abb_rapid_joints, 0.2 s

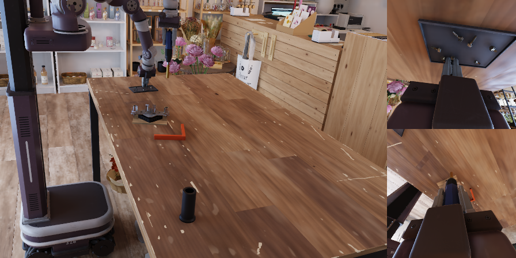R joints -17 33 22 76 0 48 -43, 507 -55 1096, 1 0 -100, 86 -50 1, 34. L joints 5 86 11 65 -54 27 -43, 486 311 779, -2 37 -93, -100 -4 0, 5. Torso joints 854. Base. Camera -26 -1707 1426, 35 84 -40, 93 -36 7
T_ROB_R: MoveAbsJ [-16.7,33.1,21.9,76.3,-0.1,48.3,-42.7], vmax, fine, tool0;
T_ROB_R: g_MoveTo 34.2;
T_ROB_L: MoveAbsJ [5.4,85.8,11.2,64.8,-53.9,26.9,-43.0], vmax, fine, tool0;
T_ROB_L: g_MoveTo 5.2;
Set_torso [853.6];
Set_base [0.0,0.0,0.0];

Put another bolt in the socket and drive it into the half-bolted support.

T_ROB_R: MoveAbsJ [-16.7,32.9,21.8,76.3,0.1,48.5,-43.0], vmax, fine, tool0;
T_ROB_R: g_MoveTo 24.1;
T_ROB_L: MoveAbsJ [6.8,86.3,9.2,66.1,-47.4,24.8,-50.5], vmax, fine, tool0;
T_ROB_L: g_MoveTo 7.6;
Set_base [0.0,0.2,0.0];
